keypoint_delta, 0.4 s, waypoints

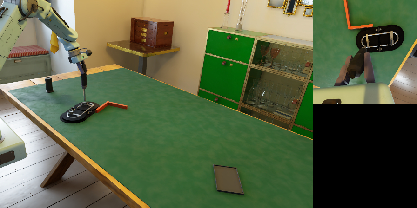R -364 426 1280, 38 92 -9, -22 0 -98, 28. Base. Camera 640, 3 42 91, 100 -8 0

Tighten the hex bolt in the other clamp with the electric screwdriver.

R499506496493501474506501527 B500500500
